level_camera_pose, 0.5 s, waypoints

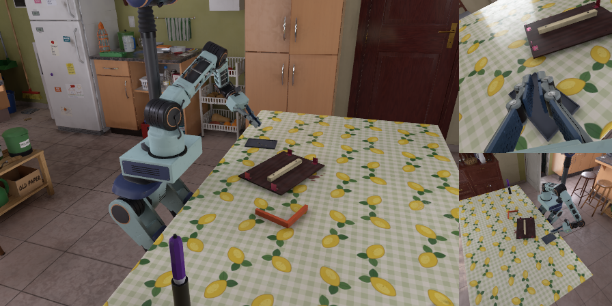R 113 618 1612, 58 50 -64, -74 0 -67, 10. Base. Camera 726, -1 43 90, 100 3 0
R528655653558550436426500433010 B500500500

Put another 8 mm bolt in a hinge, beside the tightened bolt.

R529675652554550433422500437010
